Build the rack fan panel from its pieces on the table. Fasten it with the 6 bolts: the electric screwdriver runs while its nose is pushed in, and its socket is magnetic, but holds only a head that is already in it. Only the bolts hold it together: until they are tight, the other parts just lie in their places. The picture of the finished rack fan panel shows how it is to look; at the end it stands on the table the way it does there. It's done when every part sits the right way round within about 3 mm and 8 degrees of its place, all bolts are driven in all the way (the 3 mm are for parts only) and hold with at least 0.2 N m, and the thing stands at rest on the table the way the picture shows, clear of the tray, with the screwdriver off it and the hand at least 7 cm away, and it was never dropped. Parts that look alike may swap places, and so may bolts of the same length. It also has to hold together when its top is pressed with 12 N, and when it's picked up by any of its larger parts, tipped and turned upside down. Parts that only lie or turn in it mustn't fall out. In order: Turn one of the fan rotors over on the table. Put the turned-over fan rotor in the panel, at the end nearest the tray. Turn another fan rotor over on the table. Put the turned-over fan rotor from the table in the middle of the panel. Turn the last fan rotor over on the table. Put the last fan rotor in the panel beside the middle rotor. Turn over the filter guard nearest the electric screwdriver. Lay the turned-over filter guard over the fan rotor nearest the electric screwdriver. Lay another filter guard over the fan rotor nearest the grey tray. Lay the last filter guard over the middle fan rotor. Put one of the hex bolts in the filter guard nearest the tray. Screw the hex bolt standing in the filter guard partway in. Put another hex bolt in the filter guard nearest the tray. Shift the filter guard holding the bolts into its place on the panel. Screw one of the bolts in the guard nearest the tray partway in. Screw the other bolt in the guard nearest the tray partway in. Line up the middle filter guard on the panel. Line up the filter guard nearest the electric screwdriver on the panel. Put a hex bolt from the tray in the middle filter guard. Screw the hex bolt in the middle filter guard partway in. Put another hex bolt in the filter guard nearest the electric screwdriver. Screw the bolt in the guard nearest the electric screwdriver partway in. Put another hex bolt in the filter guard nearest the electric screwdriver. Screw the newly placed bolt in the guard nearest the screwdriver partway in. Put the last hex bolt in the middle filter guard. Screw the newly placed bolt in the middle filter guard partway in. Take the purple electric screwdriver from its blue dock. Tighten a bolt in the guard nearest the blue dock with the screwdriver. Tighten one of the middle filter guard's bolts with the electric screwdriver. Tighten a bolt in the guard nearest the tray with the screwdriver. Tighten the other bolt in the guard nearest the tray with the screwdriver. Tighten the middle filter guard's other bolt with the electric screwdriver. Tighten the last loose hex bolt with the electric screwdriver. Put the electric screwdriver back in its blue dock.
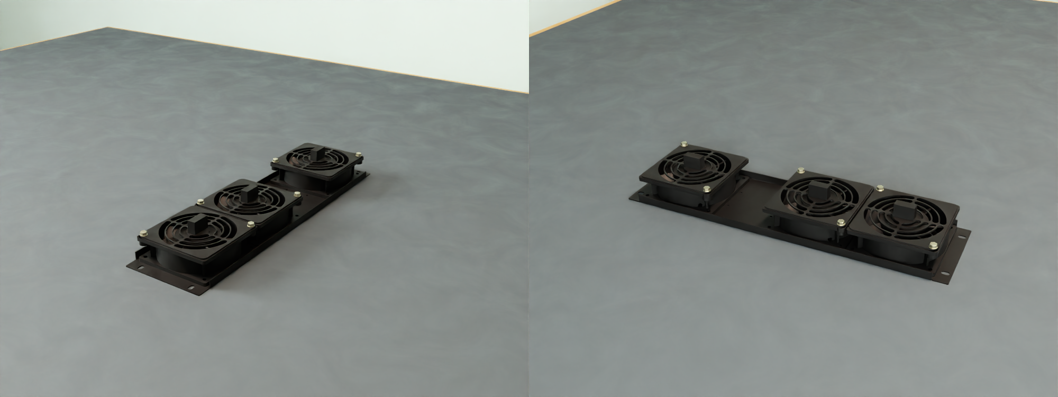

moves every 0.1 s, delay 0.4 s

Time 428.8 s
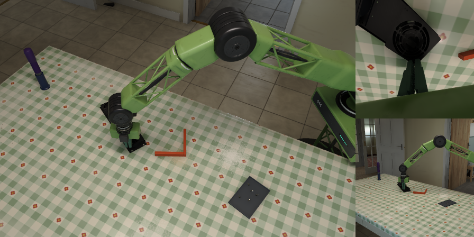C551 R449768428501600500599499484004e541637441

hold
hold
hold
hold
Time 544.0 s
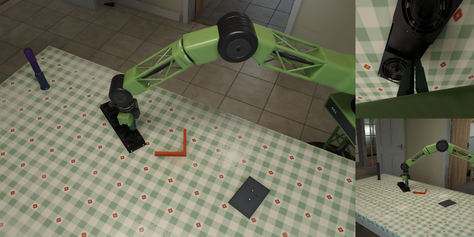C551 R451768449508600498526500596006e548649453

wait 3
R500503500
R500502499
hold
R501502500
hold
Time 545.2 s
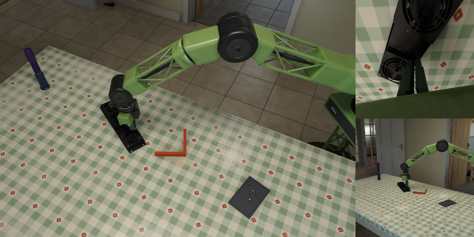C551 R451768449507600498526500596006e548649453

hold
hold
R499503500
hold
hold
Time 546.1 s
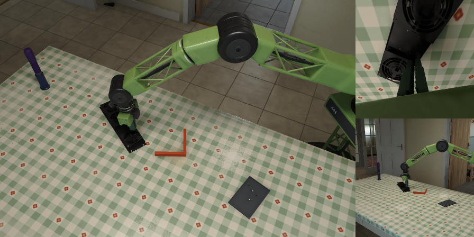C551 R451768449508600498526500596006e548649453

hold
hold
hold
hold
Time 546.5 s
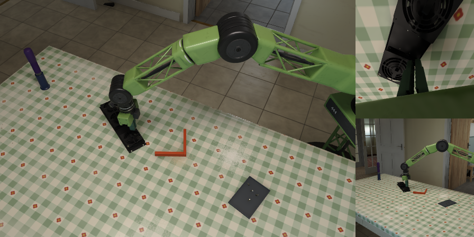C551 R451768449508600498526500596006e548649453

hold
hold
R500502501
R500502502
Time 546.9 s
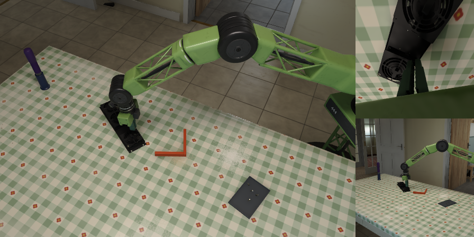C551 R451768449508600498526500596006e548649453

R499502502
hold
R498502501
hold
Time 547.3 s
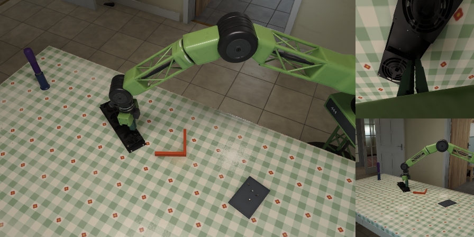C551 R451768449508600498526500596006e548649453

R499502500
R500502500
R501502500
hold
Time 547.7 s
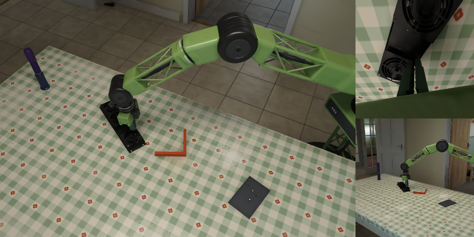C551 R451768449508600498526500596006e548649453

hold
R501502501
hold
R500502501
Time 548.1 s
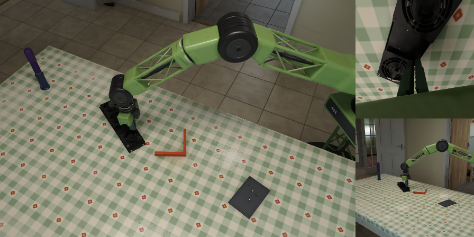C551 R451768449507600498526500596006e548649453

hold
R500501500
hold
R500502499
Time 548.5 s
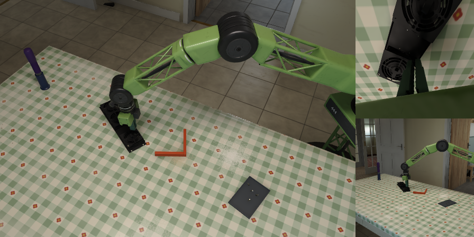C551 R451768449507600498526500596006e548648453

hold
hold
hold
hold
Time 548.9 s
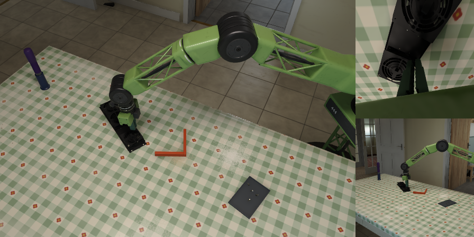C551 R451768450508600498526500596006e548649453

hold
hold
hold
hold
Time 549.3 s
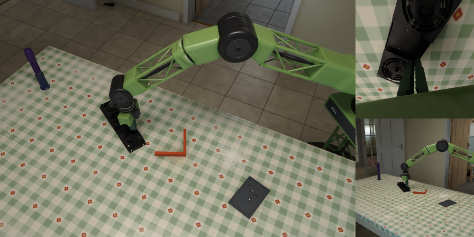C551 R451768449508600499526499597006e548649453

hold
hold
hold
hold
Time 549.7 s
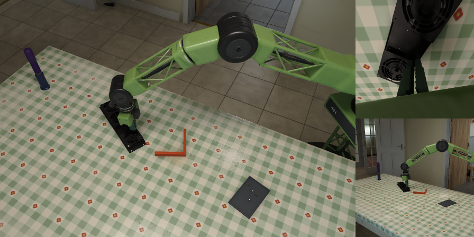C551 R451768449508600499526499596006e548649453

hold
hold
hold
hold
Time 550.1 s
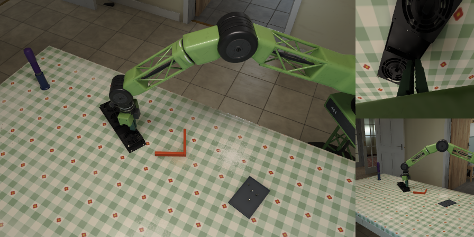C551 R451768449508600498526499596006e548649453

hold
hold
hold
hold
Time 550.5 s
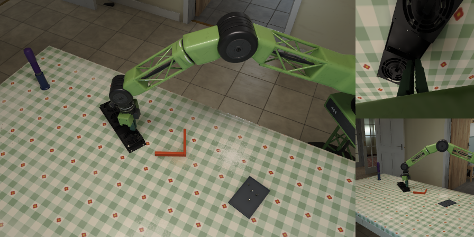C551 R451768449508600498526500596006e548649453

hold
hold
hold
hold
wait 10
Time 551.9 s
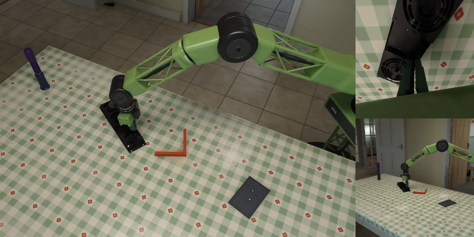C551 R451768449508600498526500596006e548649453

hold
hold
hold
hold
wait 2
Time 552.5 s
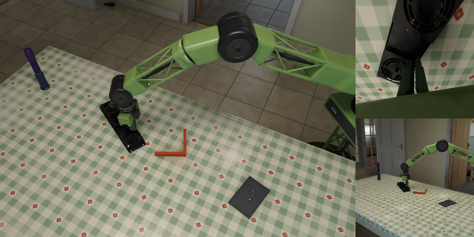C551 R451768449508600498526500596006e548649453

hold
hold
R500500500
hold
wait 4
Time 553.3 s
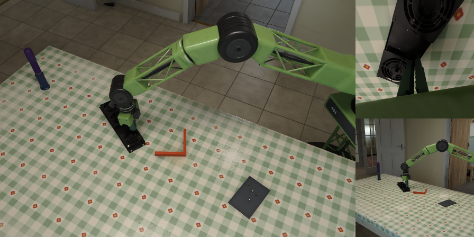C551 R451768449507600498526500597006e548649453

hold
hold
hold
hold
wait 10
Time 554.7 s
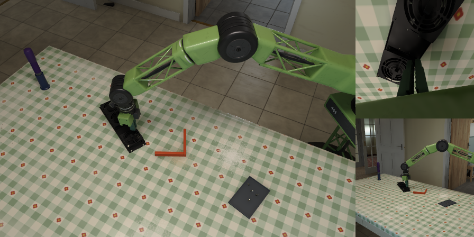C551 R451768449508600498526500596006e548649453

hold
hold
hold
hold
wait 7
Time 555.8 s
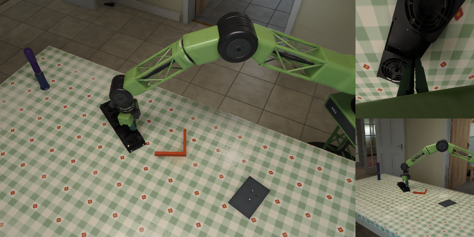C551 R451768449508600498526499596006e548649453

hold
hold
hold
hold
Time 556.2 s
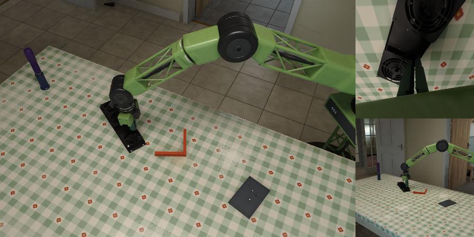C551 R451768449507600498526500596006e548649453

hold
hold
hold
hold
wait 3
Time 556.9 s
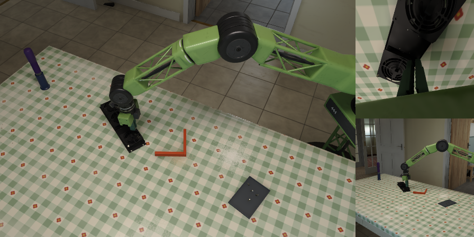C551 R451768449508600498526500597006e548649453

hold
hold
hold
hold
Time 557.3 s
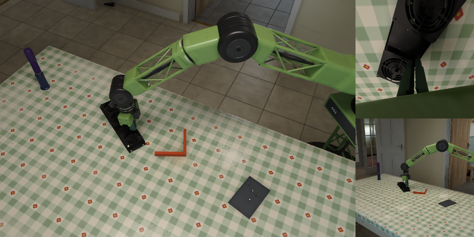C551 R451768449508600498526500596006e548649453

hold
hold
hold
hold
hold
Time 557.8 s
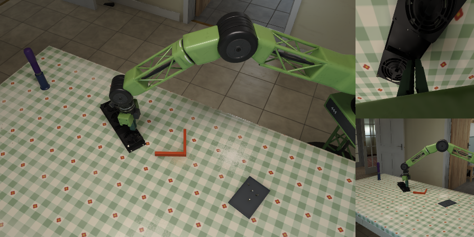C551 R451768449508600499526499597006e548649453

hold
hold
hold
hold
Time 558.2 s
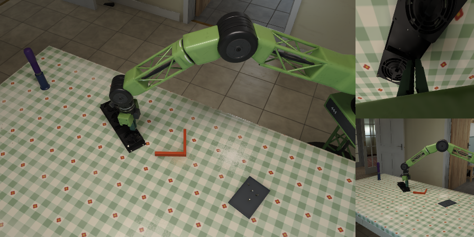C551 R451768449507600498526500596006e548649453

hold
hold
hold
hold
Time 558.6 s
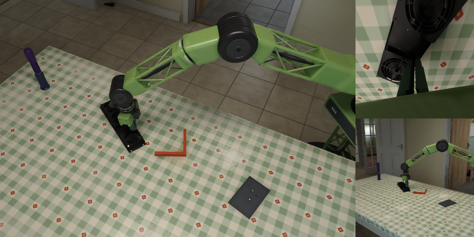C551 R451768449508600499526499597006e548649453

hold
hold
hold
hold
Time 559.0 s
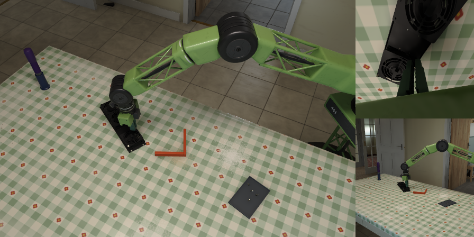C551 R451768449508600498526499596006e548649453

hold
hold
hold
hold
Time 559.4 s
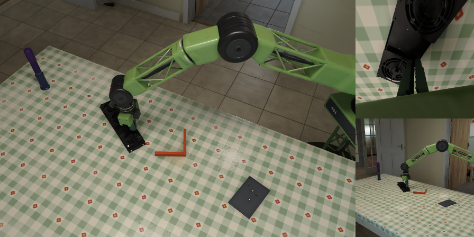C551 R451768449507600498526500596006e548649453

hold
hold
hold
hold
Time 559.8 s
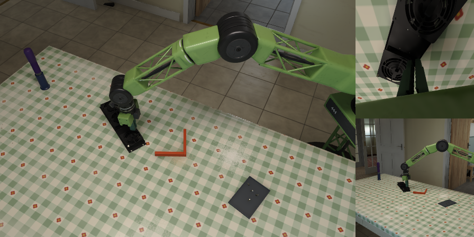C551 R451768449508600499526499596006e548649453

hold
hold
hold
hold
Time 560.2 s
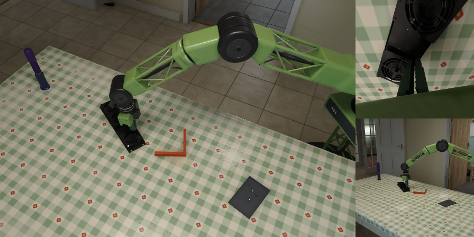C551 R451768449507600498526500596006e548649453

hold
hold
hold
hold
hold
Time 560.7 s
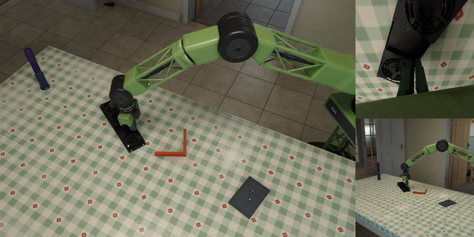C551 R451768449507600498526500596006e548649453

hold
hold
hold
hold
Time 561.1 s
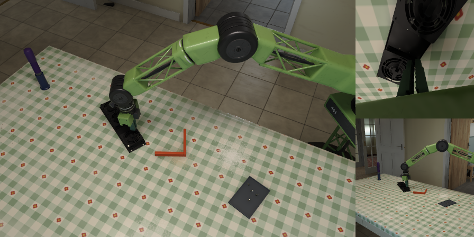C551 R451768449508600498526499596006e548649453

hold
hold
hold
hold
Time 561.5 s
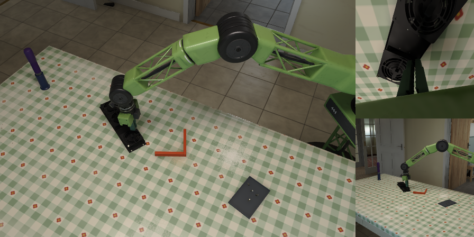C551 R451768449508600499526499596006e548649453

hold
hold
hold
hold
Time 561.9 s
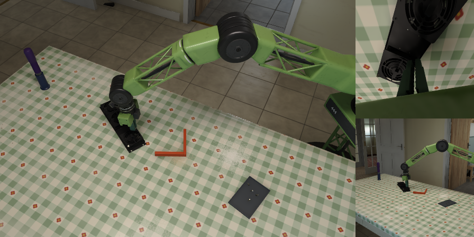C551 R451769449508600498526499596006e548649453

hold
hold
hold
hold
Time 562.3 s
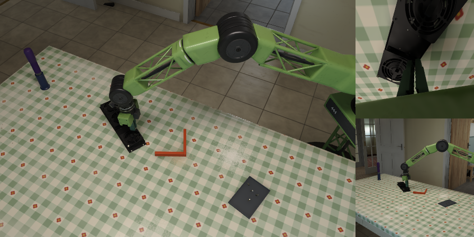C551 R451769449508600498526499596006e548649453

hold
hold
hold
hold
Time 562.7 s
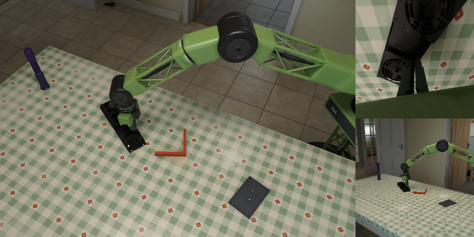C551 R451769449508600498526500596006e548649453

hold
hold
hold
hold
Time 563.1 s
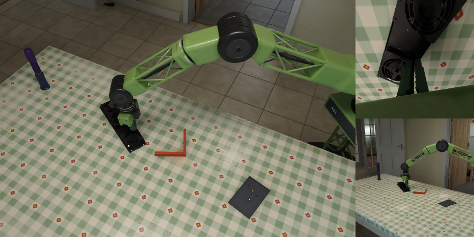C551 R451769449508600499526499596006e548649453

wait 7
R500500500500499500500
R500500500500497500500
R500500500500496500500
R500499500500495500500
R500499500500500500500
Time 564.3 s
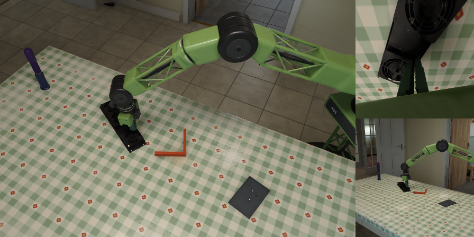C551 R451769449507600498526500597006e548649453

R500499501500508500500
R500499501
R500498500500496499500
hold
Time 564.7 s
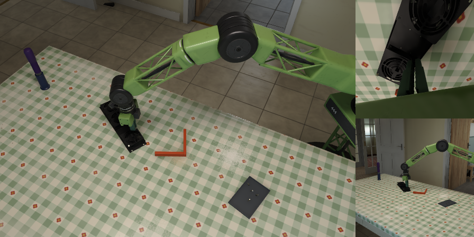C551 R451768449507600499521500598006e548648453

R500500500501504500500
R500499501
R500498501500496500500
hold
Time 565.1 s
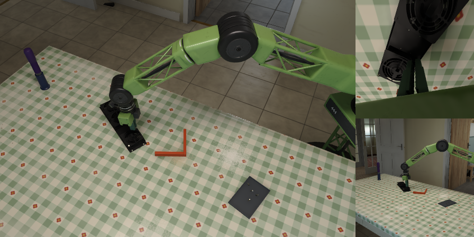C551 R451768449508600498524500597006e548648453

R500499500500500500500
R500499500500504500500
R500499500500503500500
hold
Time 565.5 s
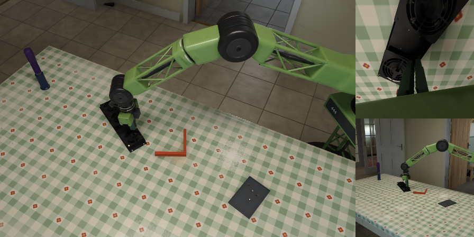C551 R451768449507600499523499597006e548648453

hold
hold
hold
hold
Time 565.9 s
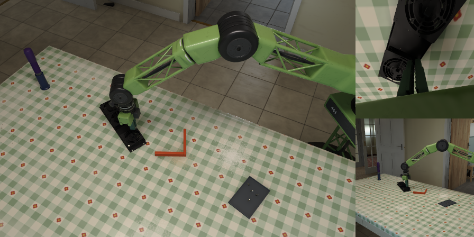C551 R451768450507600499526499597006e548648453

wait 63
R500500500
hold
R500501500
hold
R500501499
hold
R500501499
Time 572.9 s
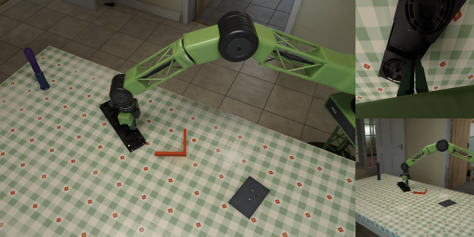C551 R451768450507600499526499597006e548648453

R501501500
hold
hold
hold
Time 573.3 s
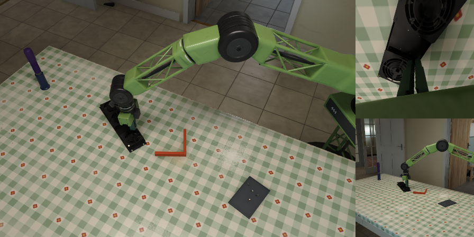C551 R451768449507600499526499597006e548648453

hold
hold
hold
hold
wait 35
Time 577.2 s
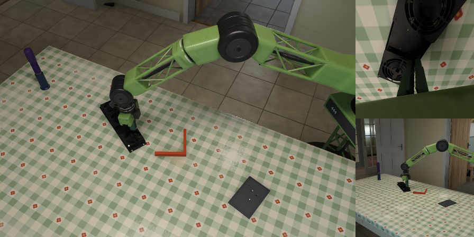C551 R452768449507600499526499596006e548648453

hold
hold
hold
hold
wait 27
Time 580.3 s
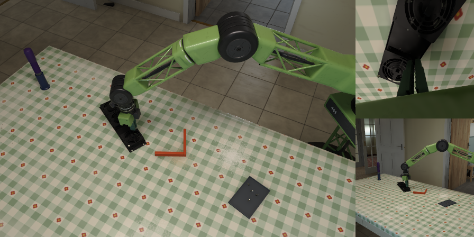C551 R452768449507600499526499597006e548648453

hold
hold
hold
hold
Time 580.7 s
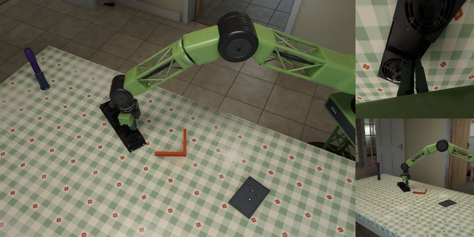C551 R452768449507600499526499596006e548648453

hold
hold
hold
hold
hold
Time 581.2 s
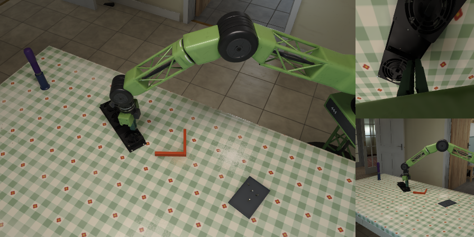C551 R452768449507600499526499597006e548648453

hold
hold
hold
hold
